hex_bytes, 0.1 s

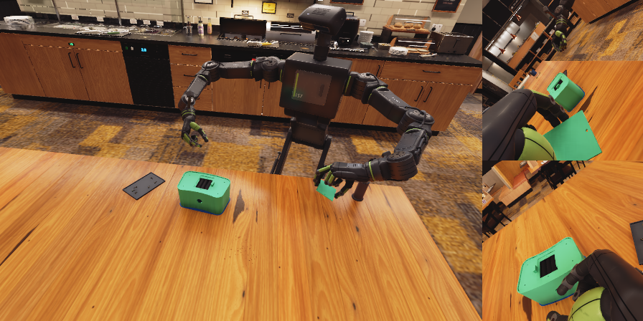R -138 576 900, 76 43 -48, -60 20 -78, 12, tips 15 27 124, 16 66 126, 7 44 74, -10 40 66, -21 39 59. L 311 553 614, -36 93 1, 82 32 -48, 56, tips 15 -11 125, 23 -81 126, 7 -82 125, -10 -41 59, -21 -41 54. Base. Camera 748, 3 59 80, 100 -5 0

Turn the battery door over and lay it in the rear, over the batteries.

81D7C28718028CC85ADDE8008008008008008008008008008008008008008008007DD6D581488581381C910800800800800800800800800800800800800800800800800800800
